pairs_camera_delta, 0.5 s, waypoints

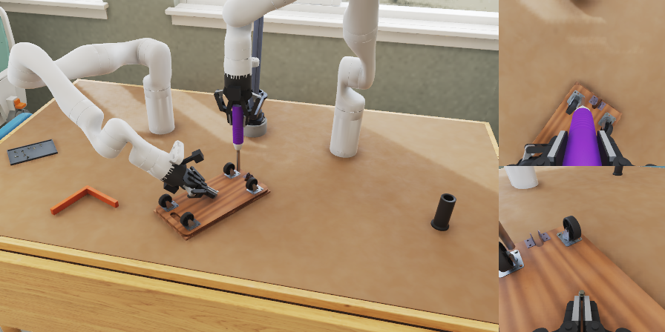R -117 74 1334, 76 47 45, 13 57 -81, 2. L -33 -139 1334, -1 82 58, 98 14 -17, 36. Camera 868, 0 -82 -57

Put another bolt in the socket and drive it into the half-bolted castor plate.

R: position x=-11 y=-16 z=-13 rotation rx=+0.0 ry=-0.1 rz=+0.3 grip=-2 | L: position x=+8 y=-20 z=-56 rotation rx=-1.1 ry=-4.5 rz=+6.4 grip=-10
